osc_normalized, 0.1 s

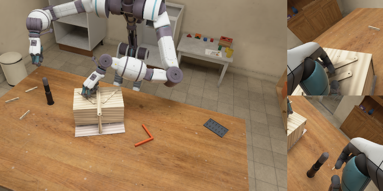R 565 -427 275, 0 0 -100, 94 34 0, 8, tips 24 38 133, 26 78 136, 9 54 92. L 605 -49 167, -3 -9 -100, -96 27 1, 11, tips 24 -36 134, 26 -80 136, 9 -55 84. Base. Camera 1588 532 1150, -74 -17 -65, -29 95 8

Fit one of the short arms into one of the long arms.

[0.000, 0.000, 0.000, 0.000, 0.000, 0.000, 0.86, 0.000, 0.000, 0.000, 0.000, 0.000, 0.000, 0.000, 0.000, 0.000, 0.000, 0.000, 0.000, 0.000, 0.000, 0.000, 0.85, 0.000, -0.009, 0.000, 0.000, 0.009, 0.000, 0.000, 0.000, 0.016, 0.000, 0.000, 0.000]
